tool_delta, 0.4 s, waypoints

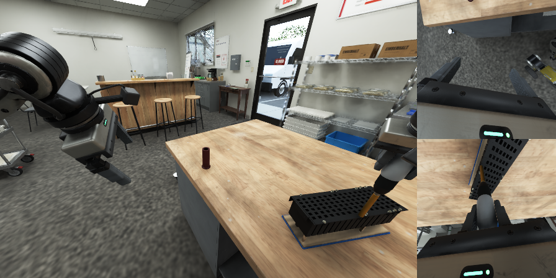R 428 206 255, 31 90 30, -70 1 71, 35. L -197 188 274, 10 91 41, 31 36 -88, 108. Base. Camera 478, 0 45 89, 100 0 0

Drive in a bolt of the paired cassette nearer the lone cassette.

R502500507500501500490 L501500501500500501500 B500500500
